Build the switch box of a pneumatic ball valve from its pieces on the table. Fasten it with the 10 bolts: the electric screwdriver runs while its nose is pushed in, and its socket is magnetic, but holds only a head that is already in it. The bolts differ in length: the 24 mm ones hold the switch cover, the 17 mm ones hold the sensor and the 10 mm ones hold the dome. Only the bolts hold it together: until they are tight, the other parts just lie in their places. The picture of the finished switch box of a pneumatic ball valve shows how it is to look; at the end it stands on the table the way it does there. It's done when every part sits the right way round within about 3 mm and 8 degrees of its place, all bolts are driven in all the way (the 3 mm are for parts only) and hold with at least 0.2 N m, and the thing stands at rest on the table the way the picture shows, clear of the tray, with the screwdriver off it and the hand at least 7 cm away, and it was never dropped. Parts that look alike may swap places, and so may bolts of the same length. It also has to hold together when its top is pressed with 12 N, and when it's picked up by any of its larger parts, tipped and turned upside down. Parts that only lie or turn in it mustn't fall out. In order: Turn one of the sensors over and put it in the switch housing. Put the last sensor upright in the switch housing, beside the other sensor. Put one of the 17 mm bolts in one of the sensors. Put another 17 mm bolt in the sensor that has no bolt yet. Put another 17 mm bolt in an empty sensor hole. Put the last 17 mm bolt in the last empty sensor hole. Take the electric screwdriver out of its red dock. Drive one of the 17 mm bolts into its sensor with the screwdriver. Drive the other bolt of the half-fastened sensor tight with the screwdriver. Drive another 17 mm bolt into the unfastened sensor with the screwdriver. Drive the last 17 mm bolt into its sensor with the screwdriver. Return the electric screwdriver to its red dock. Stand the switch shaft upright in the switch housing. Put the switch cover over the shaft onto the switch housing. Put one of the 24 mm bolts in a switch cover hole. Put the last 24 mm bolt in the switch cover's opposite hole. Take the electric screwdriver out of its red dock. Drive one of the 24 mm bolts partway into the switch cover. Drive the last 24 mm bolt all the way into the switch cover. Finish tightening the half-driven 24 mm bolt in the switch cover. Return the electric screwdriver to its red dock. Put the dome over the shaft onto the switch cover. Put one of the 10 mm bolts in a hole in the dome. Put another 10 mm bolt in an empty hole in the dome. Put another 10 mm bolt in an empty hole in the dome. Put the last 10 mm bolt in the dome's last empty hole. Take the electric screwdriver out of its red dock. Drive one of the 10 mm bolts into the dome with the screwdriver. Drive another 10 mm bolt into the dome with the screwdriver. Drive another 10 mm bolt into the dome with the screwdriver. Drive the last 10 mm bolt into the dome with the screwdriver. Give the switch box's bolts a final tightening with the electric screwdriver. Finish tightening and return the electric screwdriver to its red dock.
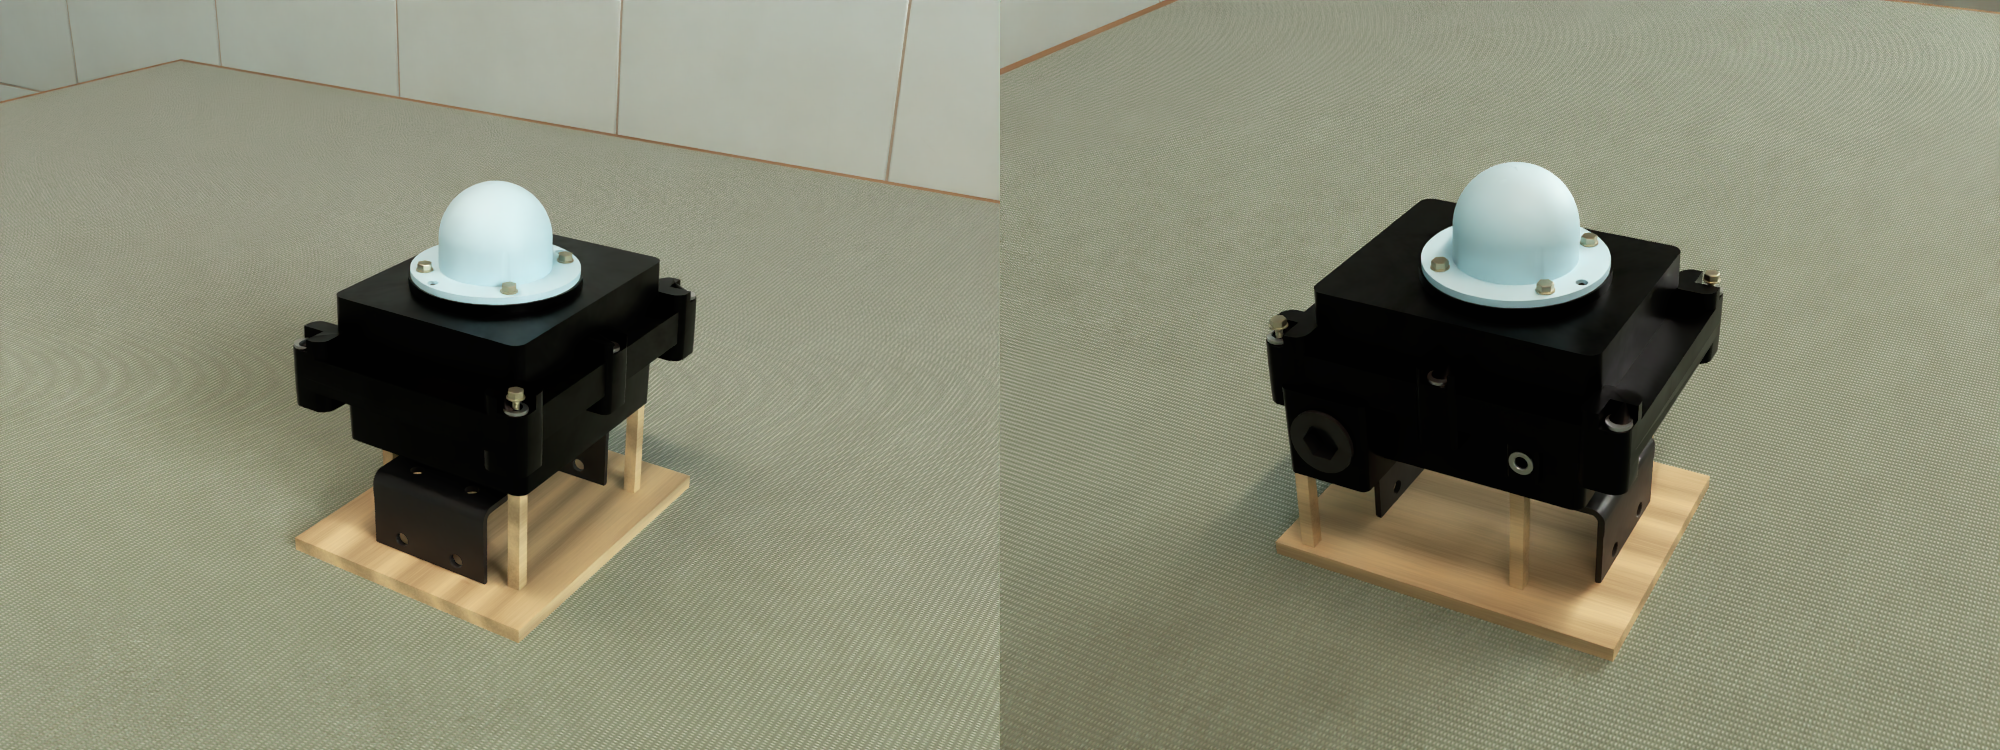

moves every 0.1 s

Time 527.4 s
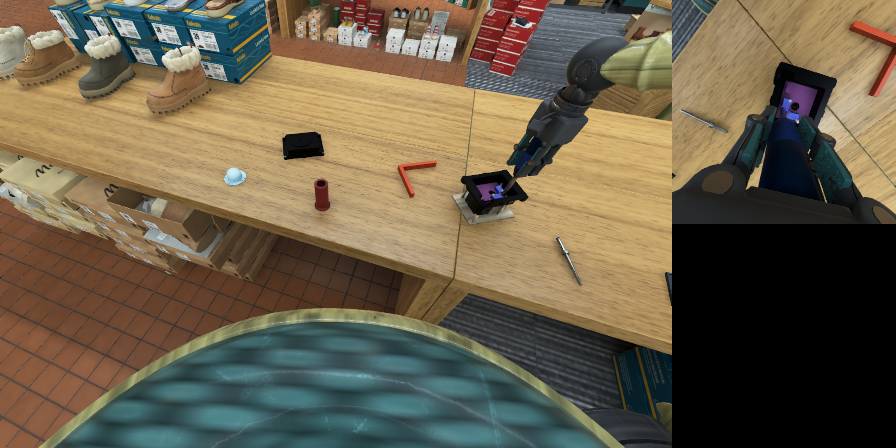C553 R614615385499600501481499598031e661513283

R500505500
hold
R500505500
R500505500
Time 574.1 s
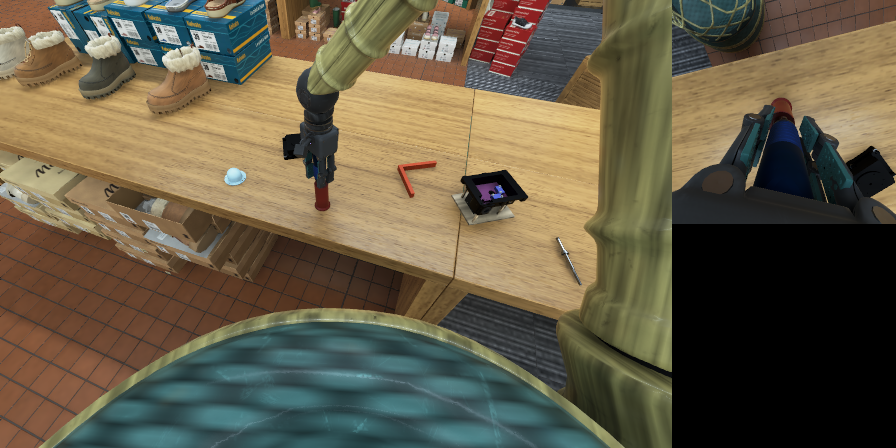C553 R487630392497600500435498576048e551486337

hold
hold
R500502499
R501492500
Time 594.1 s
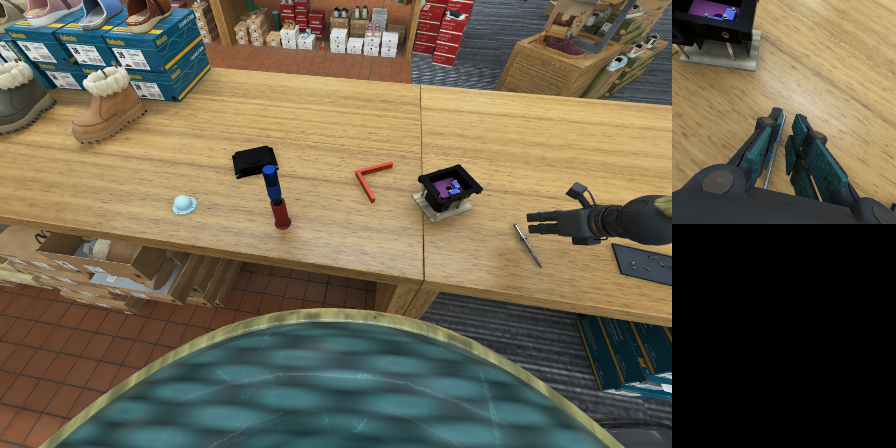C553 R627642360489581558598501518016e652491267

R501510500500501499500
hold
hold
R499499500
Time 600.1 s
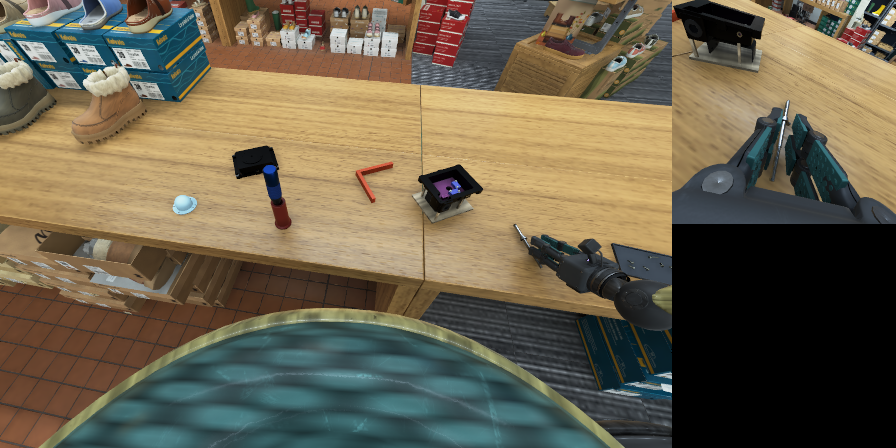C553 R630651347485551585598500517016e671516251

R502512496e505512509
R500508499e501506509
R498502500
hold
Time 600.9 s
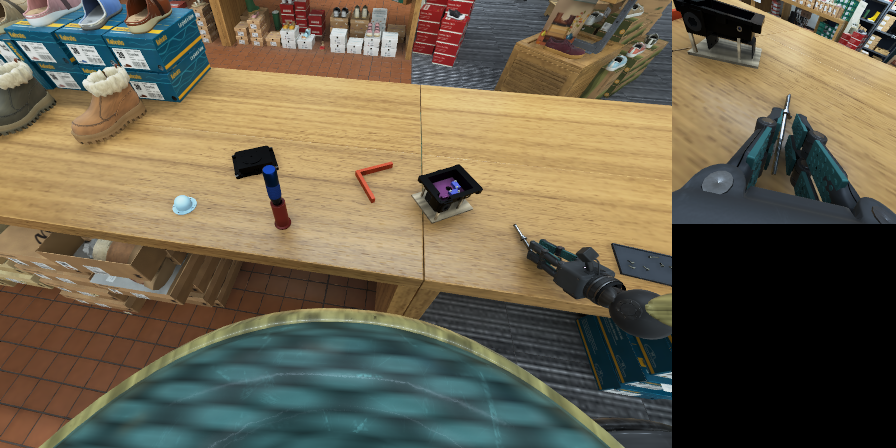C553 R630654346485549586598500517016e672519253

hold
hold
hold
hold
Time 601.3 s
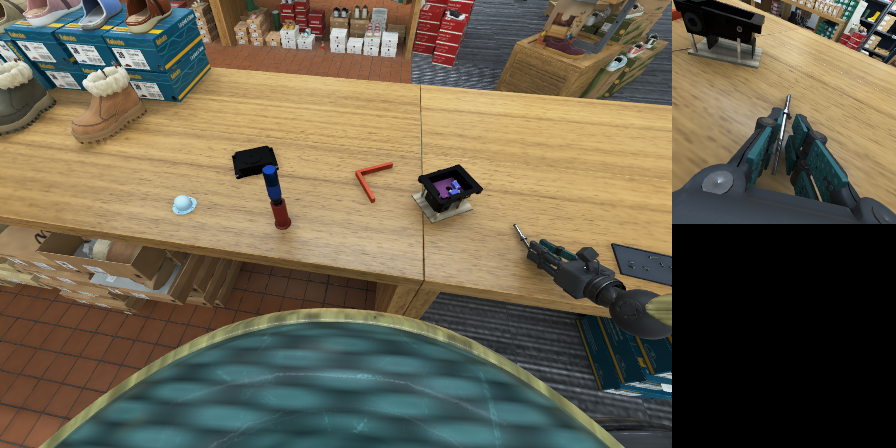C553 R630654346485549586598500517016e672519253

hold
hold
hold
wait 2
R499500500501500500484
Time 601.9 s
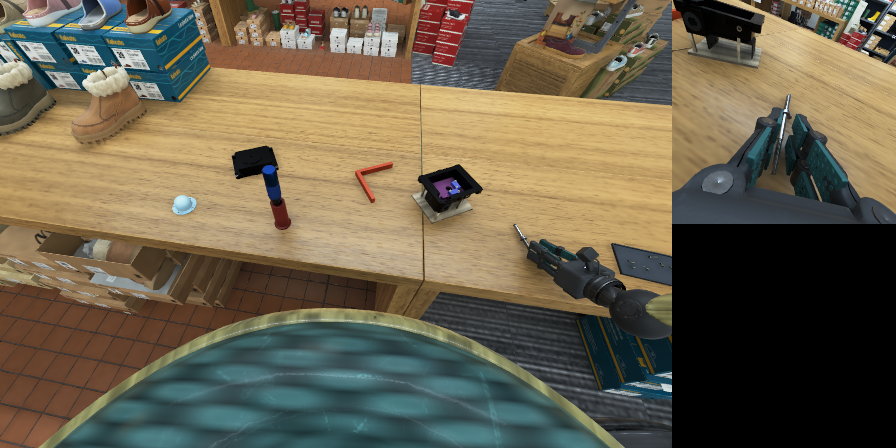C553 R630654346485549586598500517016e672519253

hold
R500499500500500500500
hold
hold
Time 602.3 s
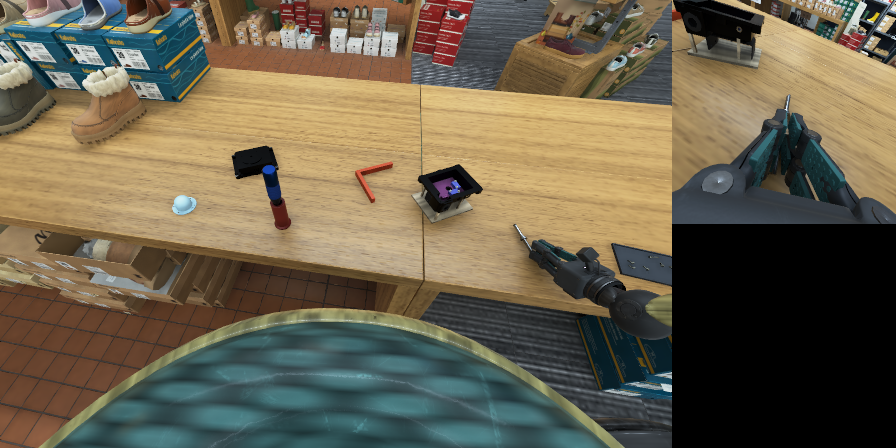C553 R630654346485549586598500517005e672519253

R499495500e495491507
R499488499e488479516
R498485500e484474519
R498486501e486479515
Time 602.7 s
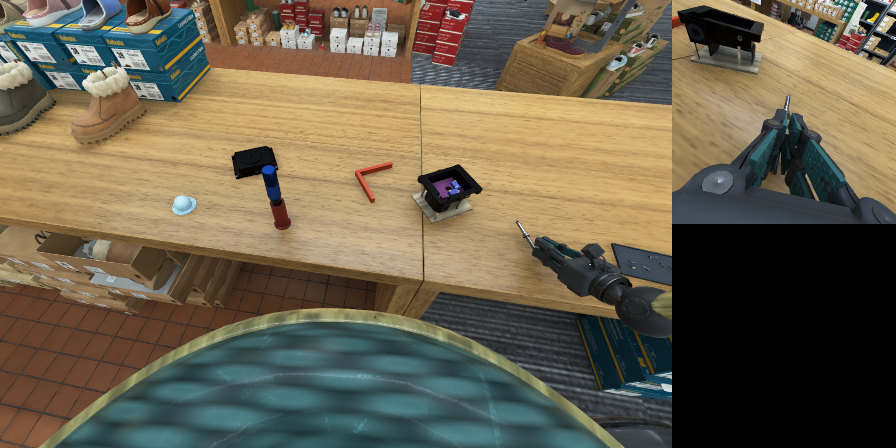C553 R629650346485549586598500517005e668512259

R499491500
R500496500
hold
hold
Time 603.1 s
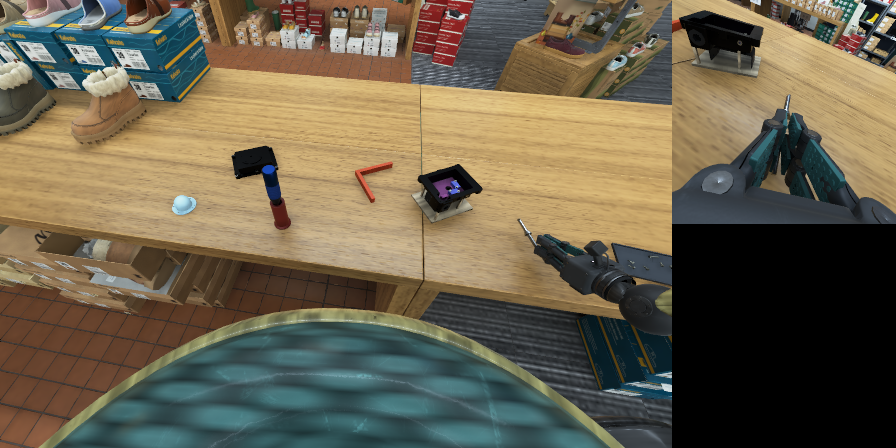C553 R629648346485549586598500517005e665509260

hold
hold
hold
hold
hold
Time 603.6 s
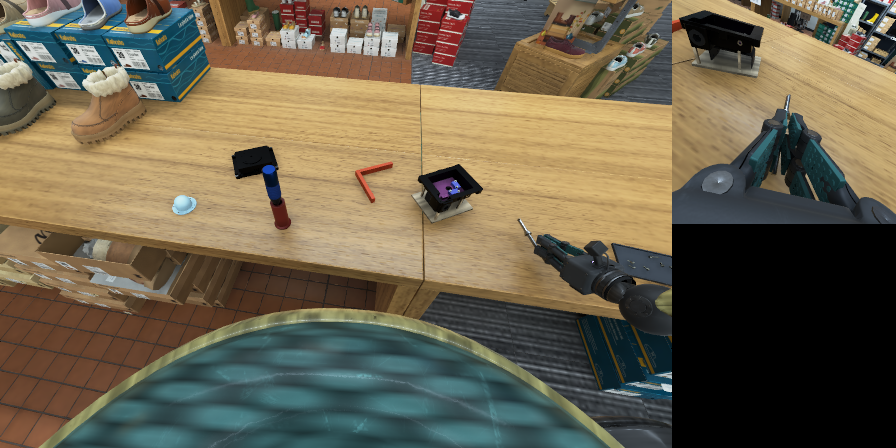C553 R630648346485549586598500517005e666509260

hold
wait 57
R500498500e498497503
R500493499e490487511
R499485499e481476519
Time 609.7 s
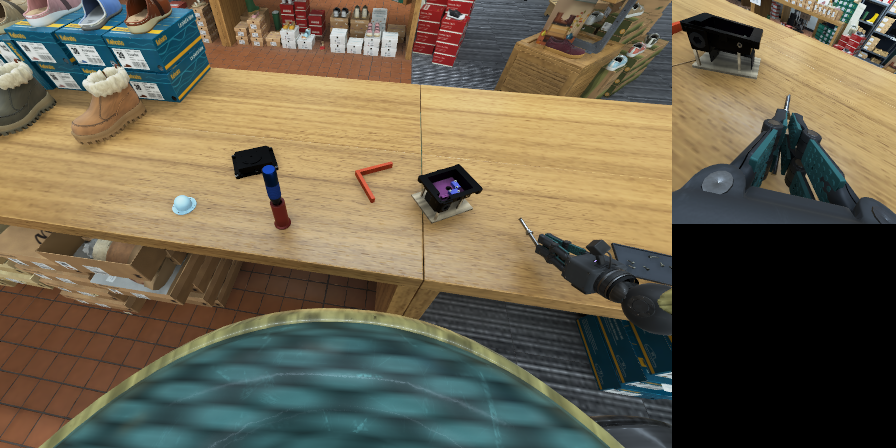C553 R630646346485549586599500517005e664506262

R499478500e474467521
R499474500e470464520
R500478500e473471516
R500484501e481481512
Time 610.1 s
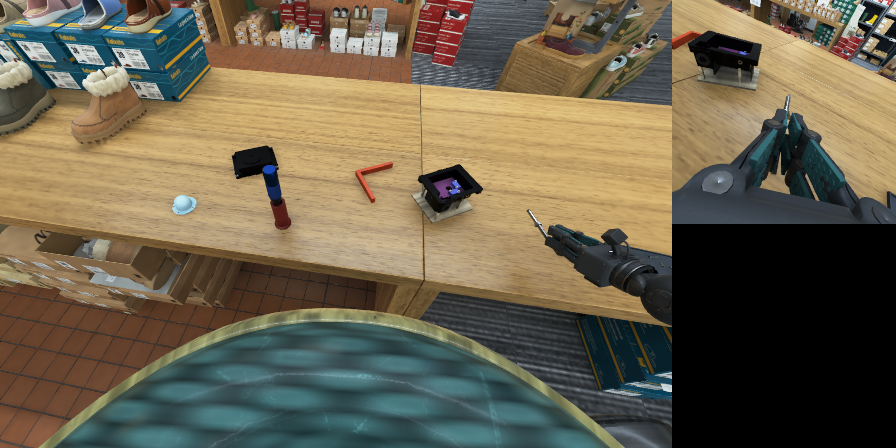C553 R630637346485549586599500517005e652492271

R499492501
hold
hold
hold
hold
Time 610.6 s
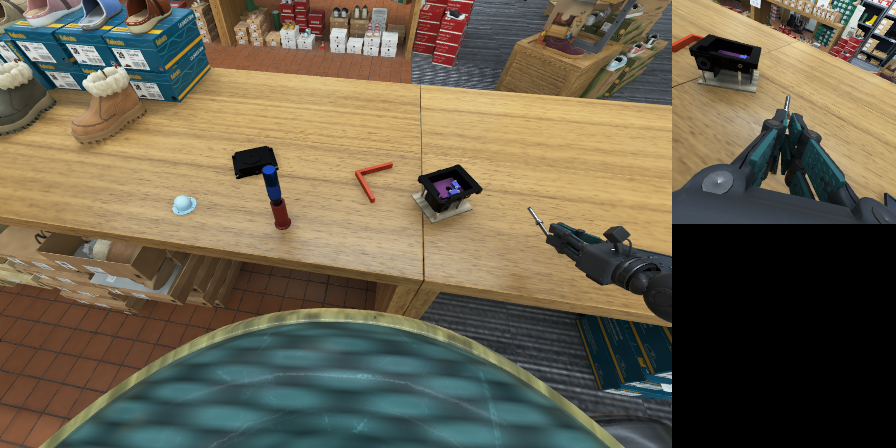C553 R630636346485549586598500517005e650490272

R500499501
R502499504500500501500
R505498510500501502500e498499503
R509496517500503503500
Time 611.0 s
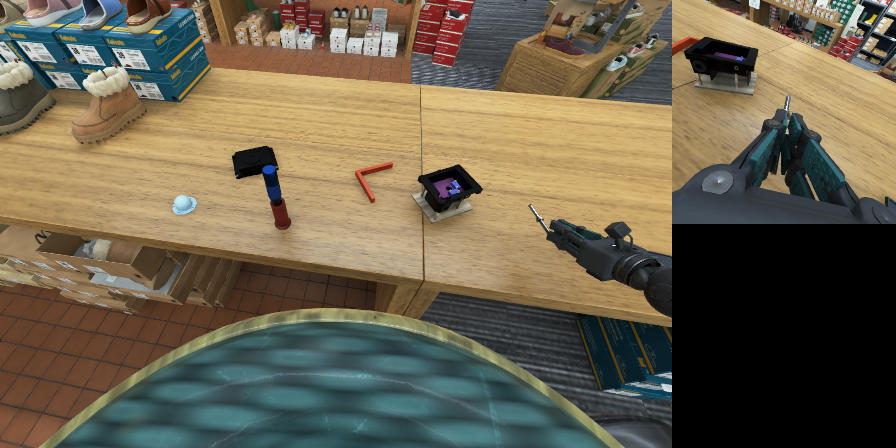C553 R631635350485548586599502516005e650490273

R512493526499505505500
R514490534499505507500
R516487542500506508500e499500504
R517483551500508510500
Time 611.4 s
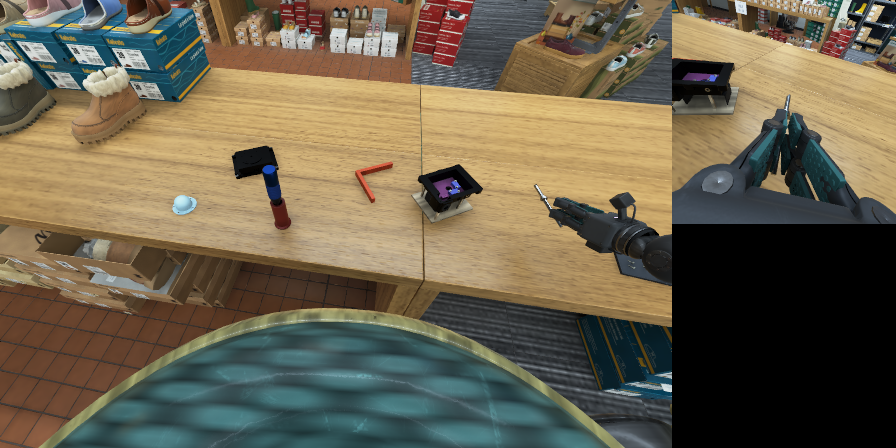C553 R637631363486548587599511509005e649490274

R517477561500510513500
R514471567501511515500
R509468569502511515500e506509504
R504465570502511516500
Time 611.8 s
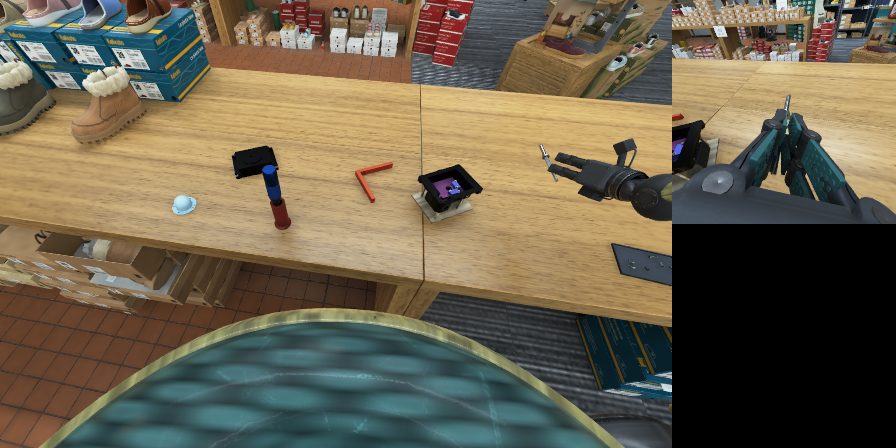C553 R643619395490545589594535493005e651493276

R499462570503511516500
R493459569504511516500e497506520
R486456570505511517500
R481452572506511518500
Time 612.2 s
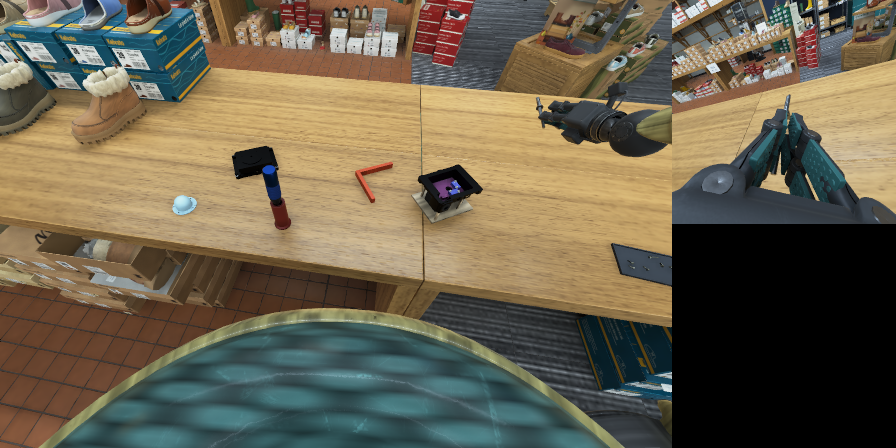C553 R641604422494539592582555482005e649496284

R473448574507511519500
R466445572508510518500e472495539
R463447564507508516500
R463452554507506514500
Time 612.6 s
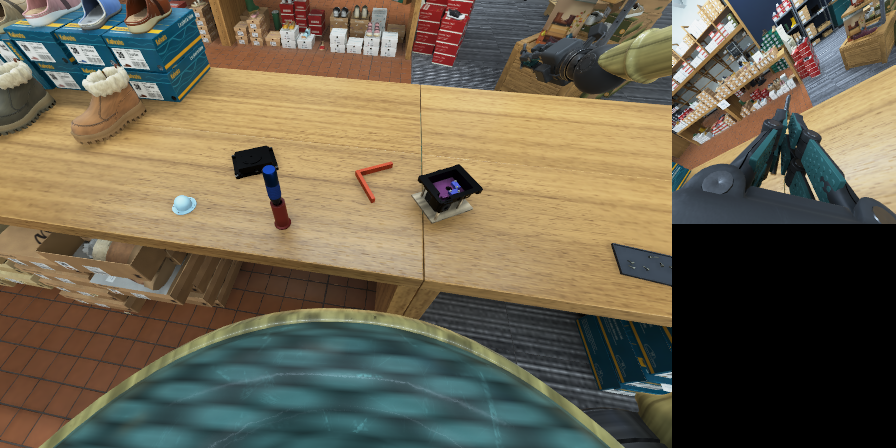C553 R626579455499528596559578478005e638493300

R465458546507505512500
R467463539506504510500
R469466533505503508500
R472471526504502507500
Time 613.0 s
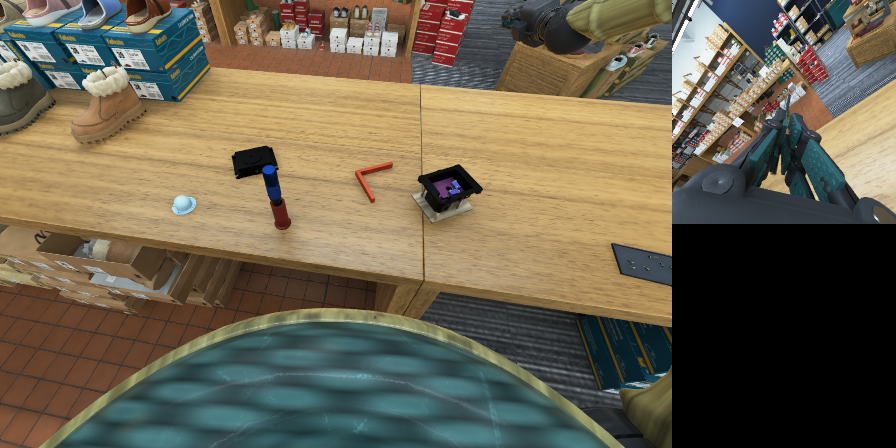C553 R614566470500522598547586481005e625491311

R476476521503501505500
R482482515503501504500
R488487510502500503500
R493493505
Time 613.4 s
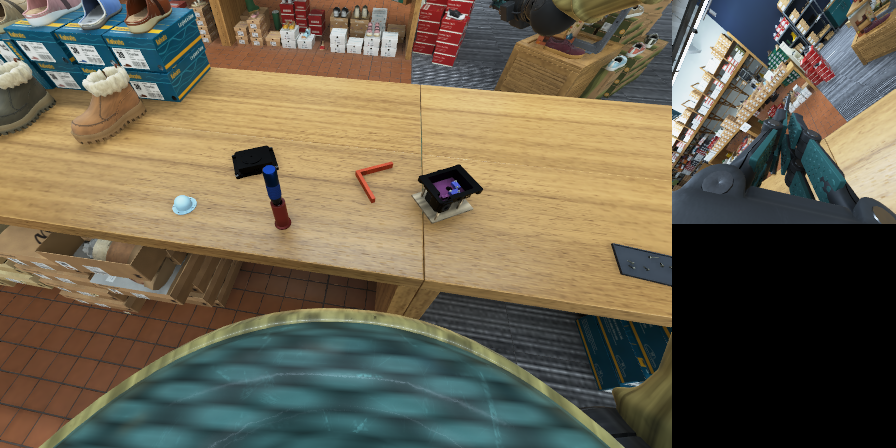C553 R606557477500518598541590484005e619489315

R497496502
hold
hold
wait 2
R498501499
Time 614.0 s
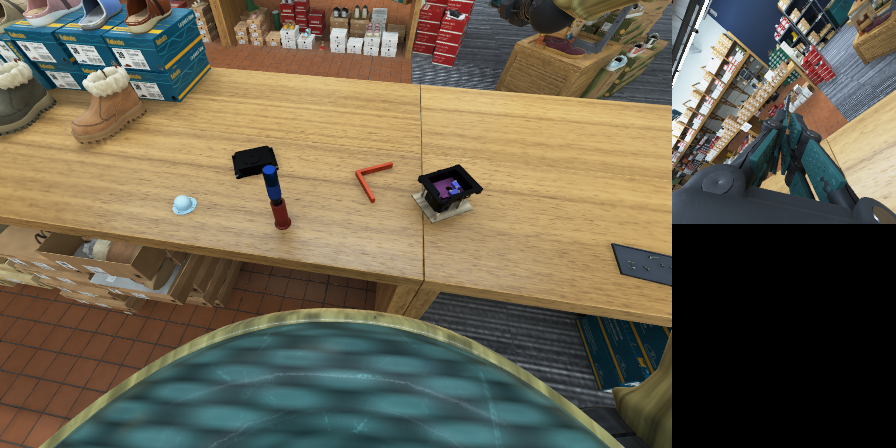C553 R606557477500518598541590484005e619489315

R497505498499499501500
R494511497497498502500
R492517496495496503500
R491521494493495503500
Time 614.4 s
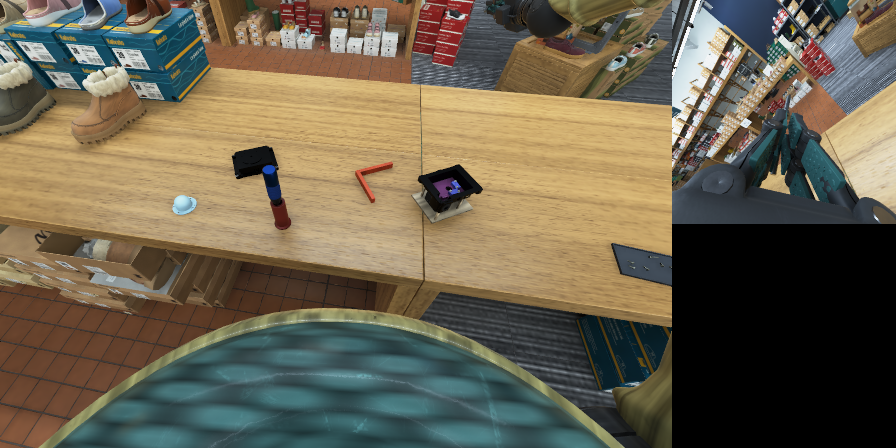C553 R603561476496522597539590481005e621491316

R489525491491494504500
R487527488489493505500
R487528485487492505500
R486527483486491505500
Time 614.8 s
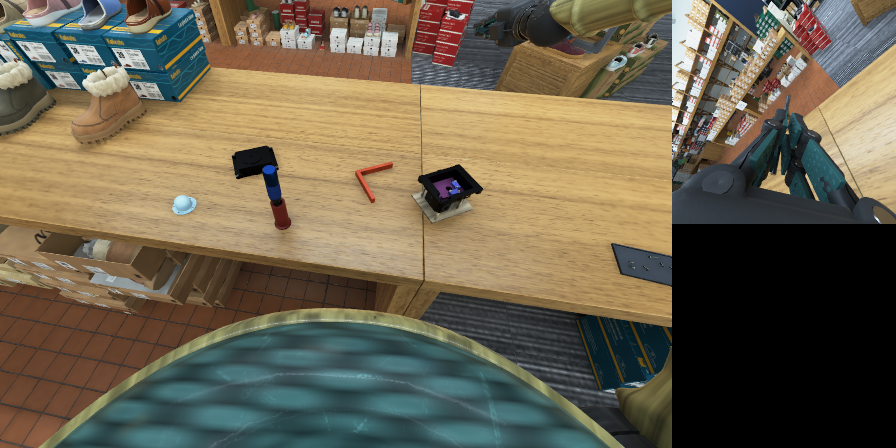C553 R598573472485537592535589470005e628496314

R487526481485491505500
R487524479484491504500
R488523477483491504500
R488521476482491504500e503502498
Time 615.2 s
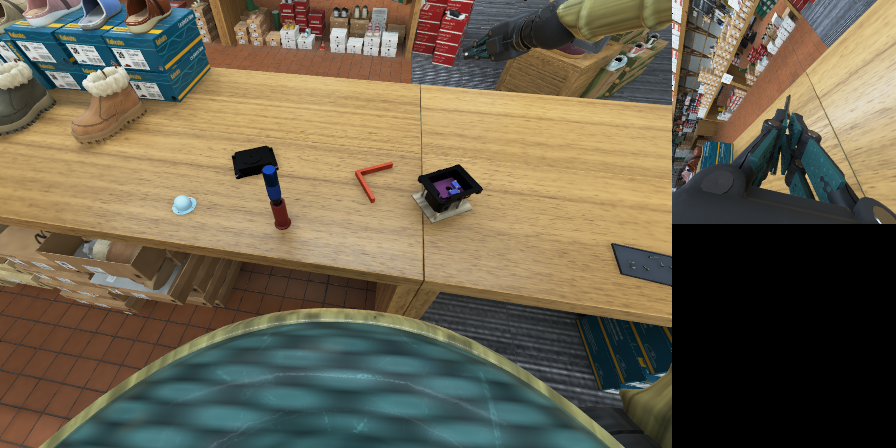C553 R593584463471555578534582455005e634500312

R490520475481491504500
R490518474481491503500
R490516472480490502500
R491514471480490501500
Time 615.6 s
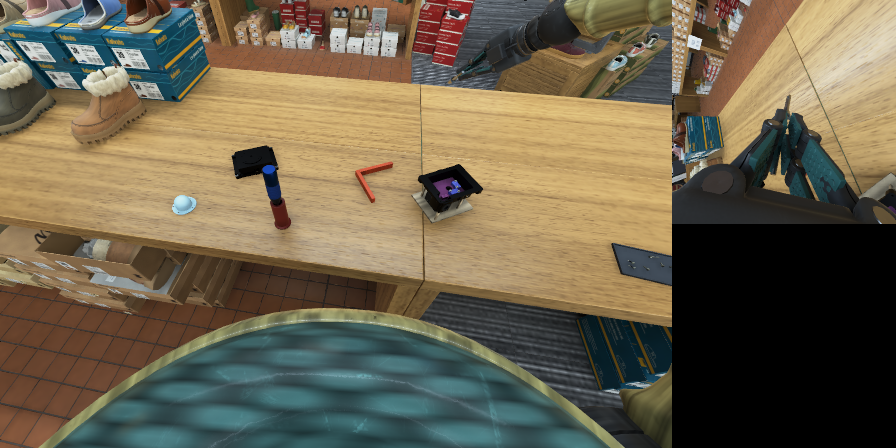C553 R589592453461570559537571440005e633499312

R492513470480491501500
R492512469479491500500
R493510468479490499500
R494508466480490499500
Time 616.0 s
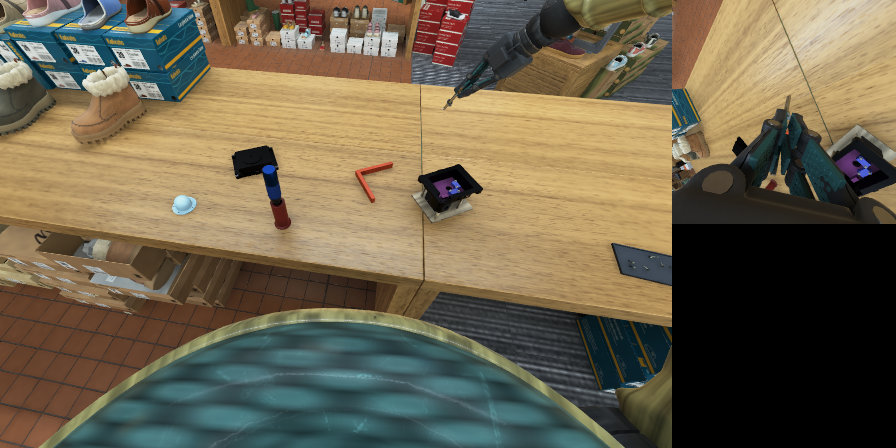C553 R586598438453585526547549426005e628497315

R495507464480491498500
R497504463481491498500
R497502463482491497500
R497499463483491497500
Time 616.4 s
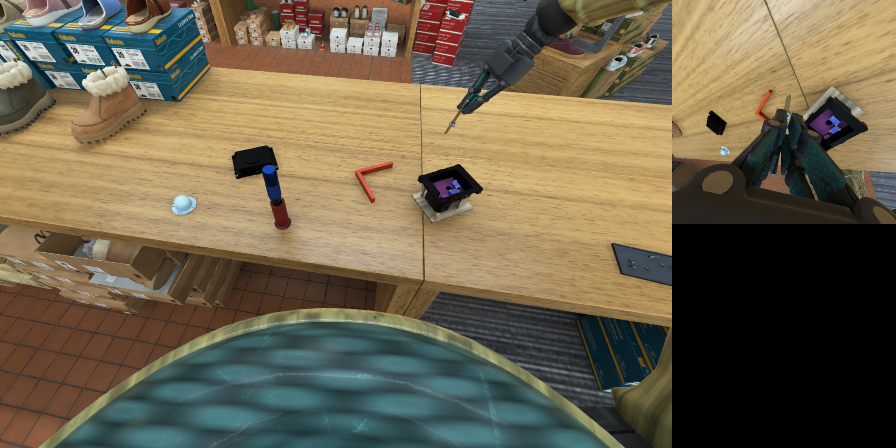C553 R584600422454589496558527423005e623495317

R499497463484491496500e490494502
R500494464486492496500
R500493467488493497500
R501492472490494497500e496493498
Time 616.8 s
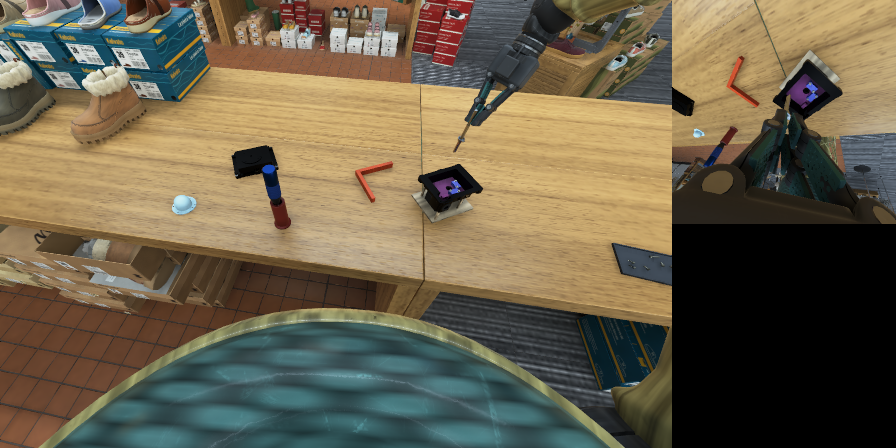C553 R584598409460588476567510426005e620491316

R501493478492496497500
R501495485494497498500
R501497492
hold
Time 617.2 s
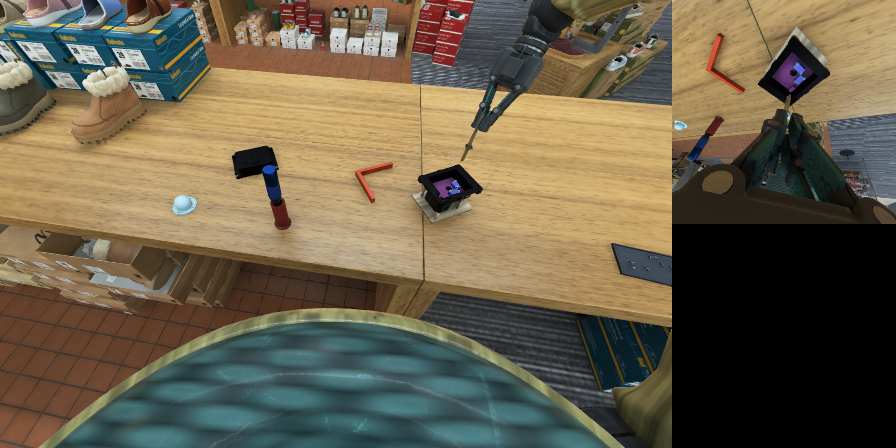C553 R585596400465586464571500430005e619489315

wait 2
R499499500
R499500500
R500508499
R501518499
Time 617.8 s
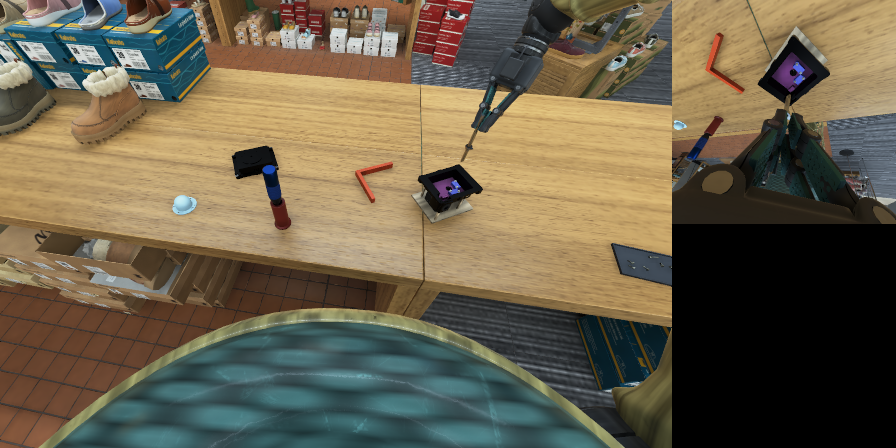C553 R585598400465586464571500430005e619490316

R501527500e504513510
R500533501
R499534500500500500500
R499530499
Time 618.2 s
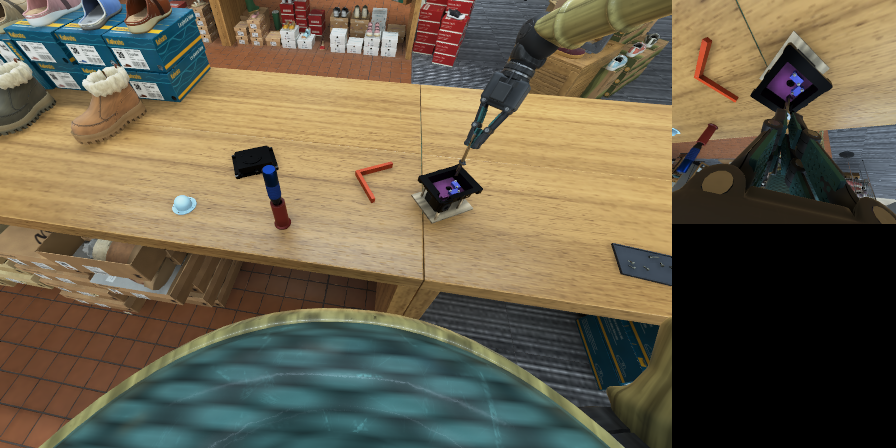C553 R585609400465586464571500430005e620495321

R499522498
R500514499
R500507499
hold
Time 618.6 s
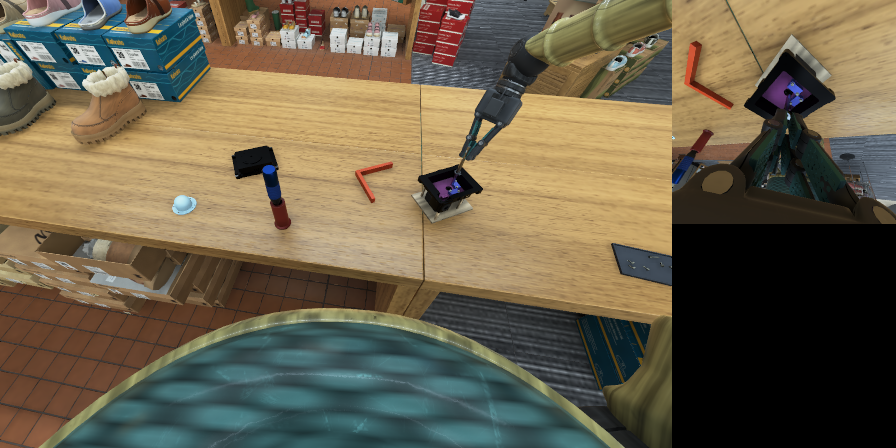C553 R585618400465586464571500430005e620498323

hold
hold
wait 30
R499501501500501500500
R499503501500502500500
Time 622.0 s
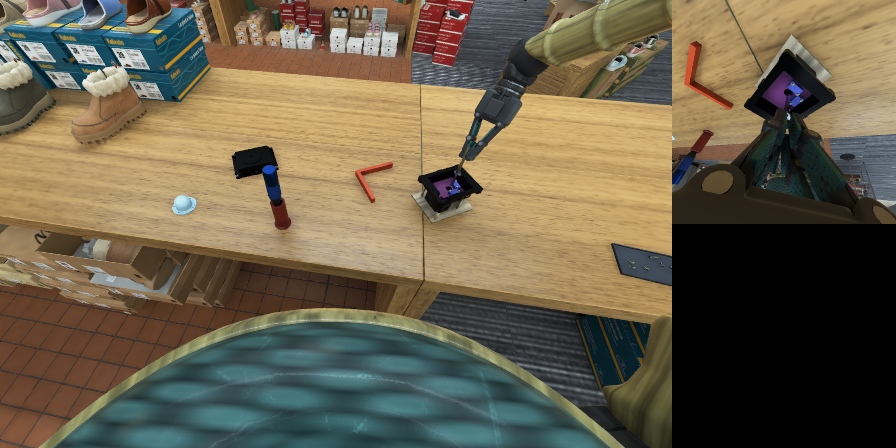C553 R585618400465586464571500430005e620499324

R499505501e502504501
R499506500
R499505500
R499504500
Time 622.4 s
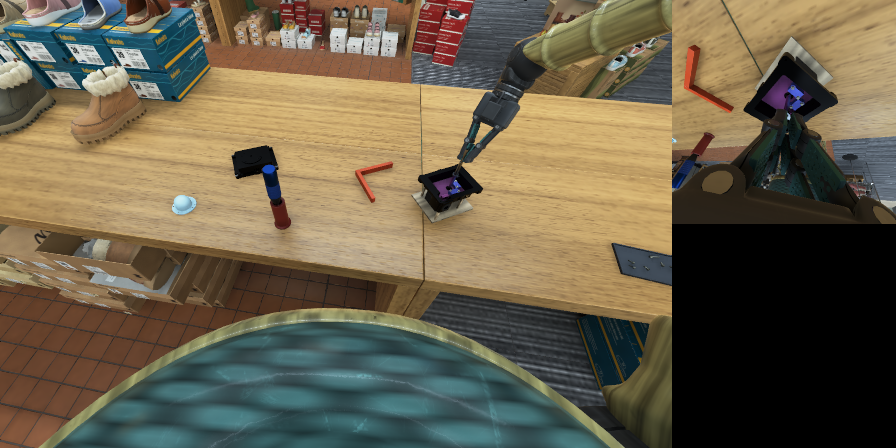C553 R585621400464586465570500428005e620500324

hold
R500501500
R500501500
R499502500
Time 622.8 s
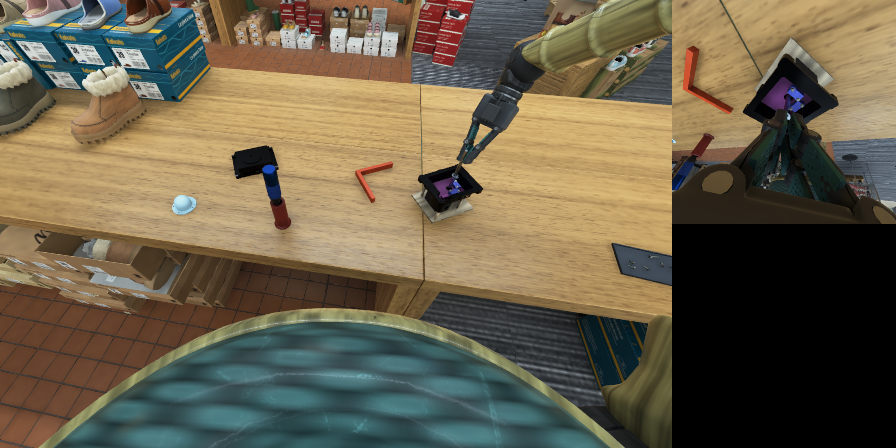C553 R585622400464586465570500428005e620500325

R499502500
R499503500
R499499500
hold
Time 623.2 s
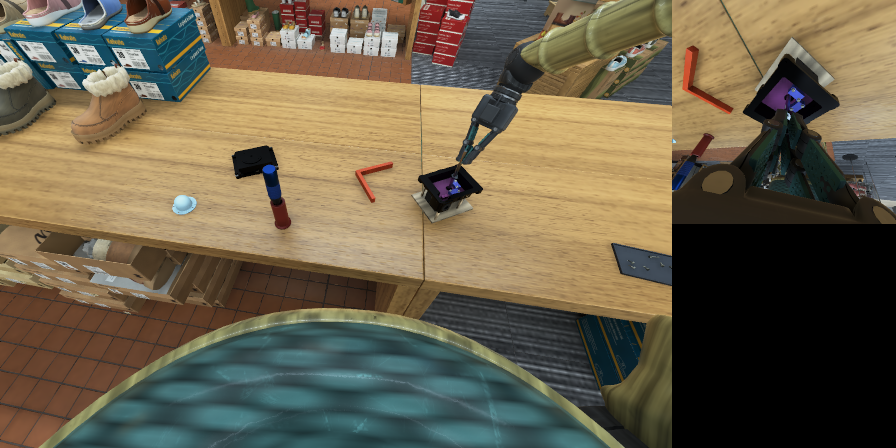C553 R585622400464586464570500428005e620501325

hold
R500499499
hold
hold
hold
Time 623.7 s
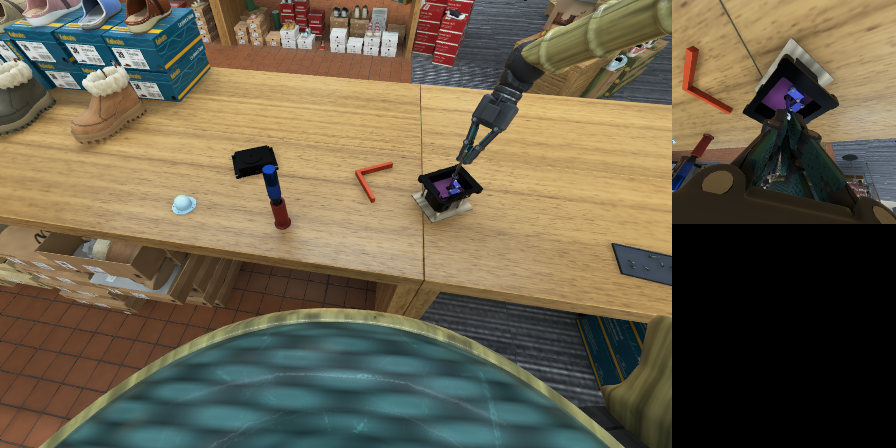C553 R585622400464586465570500428005e620500325

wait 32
R499499500
R499498500500498499500
R499499500
R499501500
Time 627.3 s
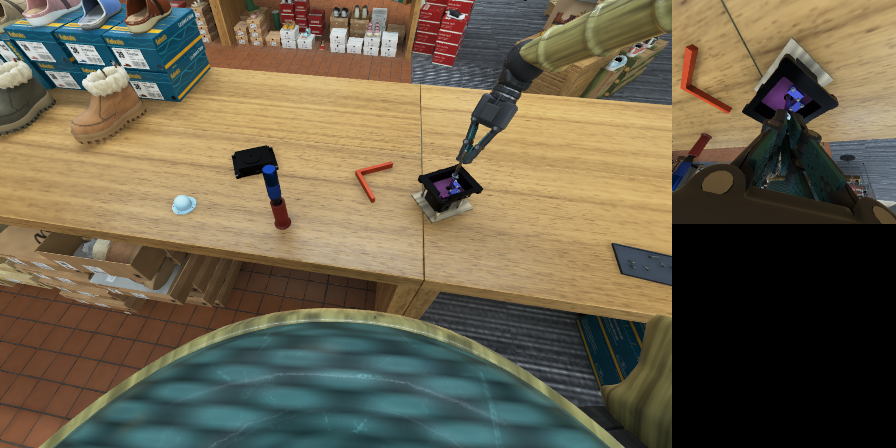C553 R585622400465587464571499430005e620500325

hold
R500501500
R500503499
R499499500
hold
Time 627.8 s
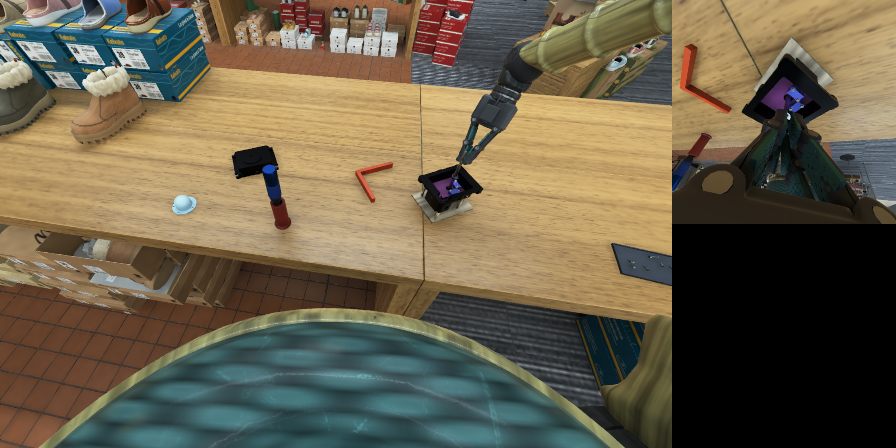C553 R585622400465586464571499430005e620500326

R499500500500500500500
hold
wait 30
R500499500
R500498500
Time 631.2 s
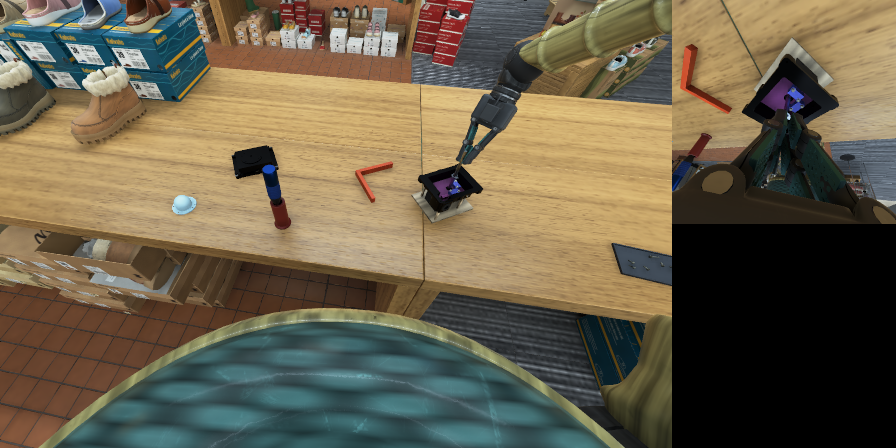C553 R585622400465586464571499430005e620500325

R499497500
R499499500
hold
R500501501
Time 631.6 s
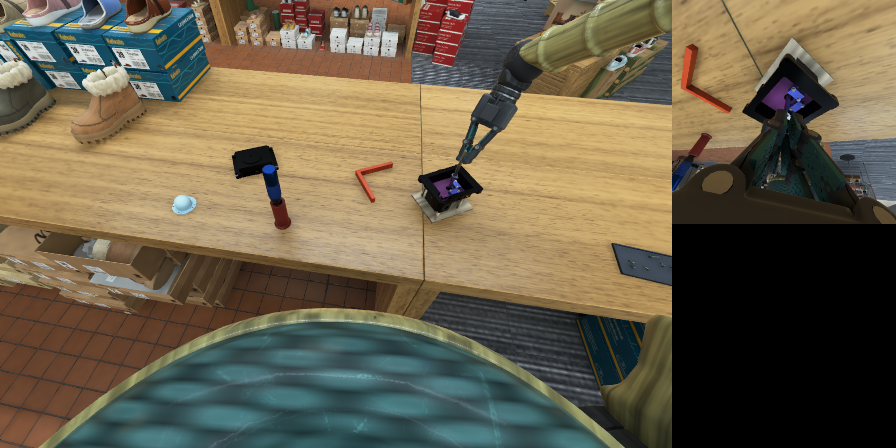C553 R585622400465586464571499430005e619500325

R500502501
R499503500
R499499500
hold
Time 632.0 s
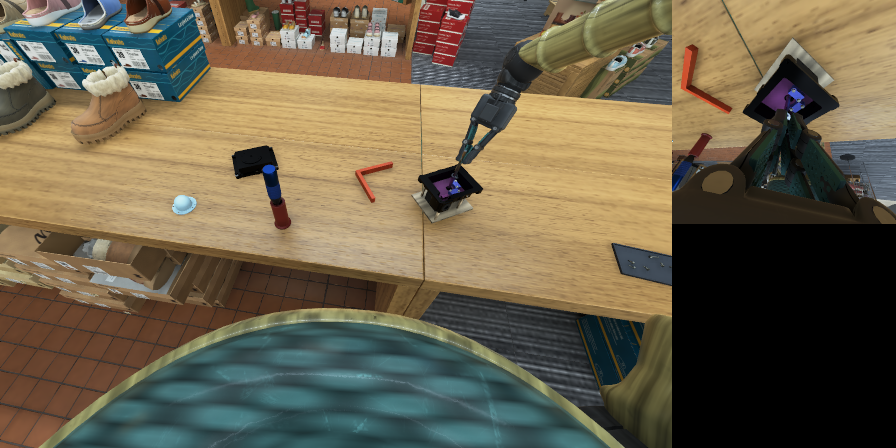C553 R585622401465586464571499430005e619501326

hold
R500500499
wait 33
R499499500
R499498499500500499500
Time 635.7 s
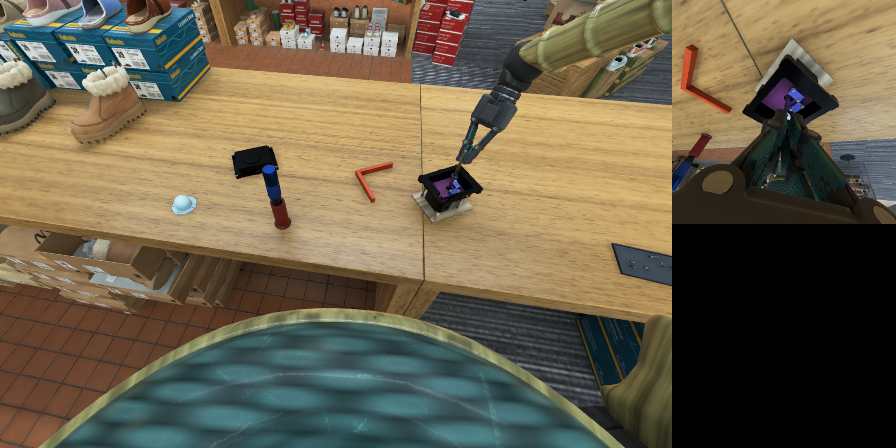C553 R585622400465586464571499430005e619500326

R500498499
R500499498
hold
R500501499
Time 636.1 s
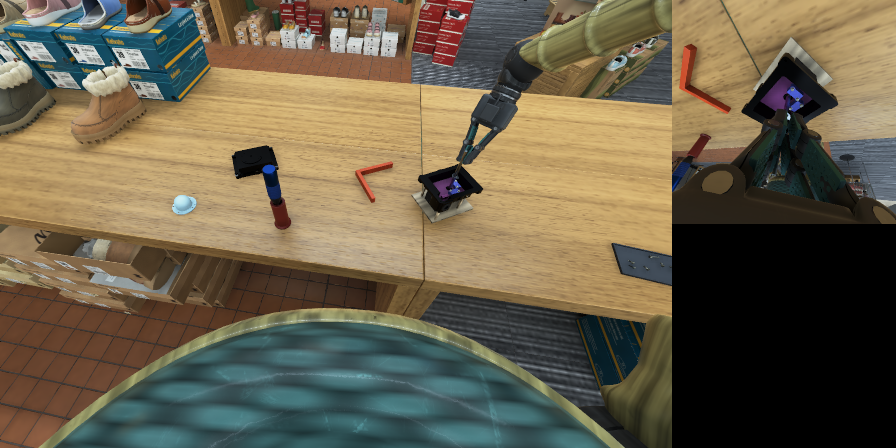C553 R585622400466587464571499430005e619500325

R500501500
R499501500
R499503500
R500505500
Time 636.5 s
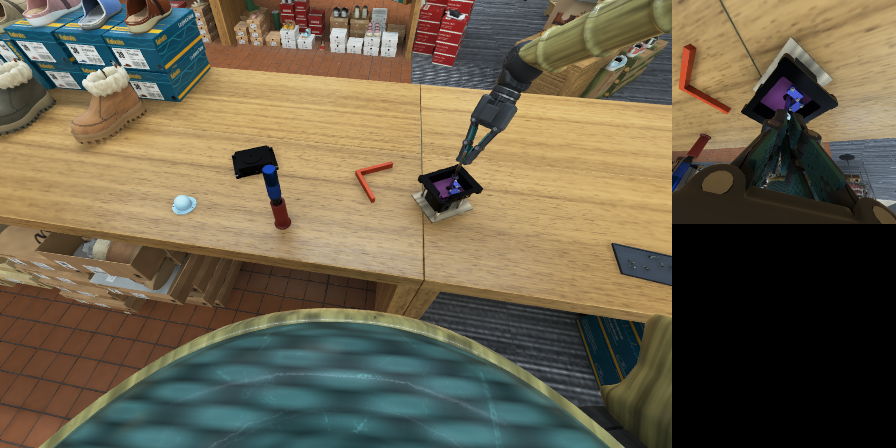C553 R585622400466587464571499430005e619500326

R500499500
hold
hold
hold
